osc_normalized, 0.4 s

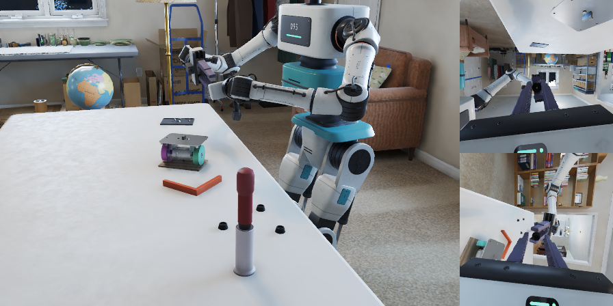R 450 -24 275, 0 97 -23, 15 23 96, 41. L 450 10 264, -6 -98 -18, 99 -3 -15, 24. Base. Camera 981 1400 572, -36 -87 -34, -92 39 0

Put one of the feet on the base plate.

[0.003, 0.039, -0.013, 0.000, 0.000, 0.000, 0.35, 0.000, 0.000, 0.000, 0.000, 0.000, 0.000, 1.00, 0.000, 0.000, 0.000]
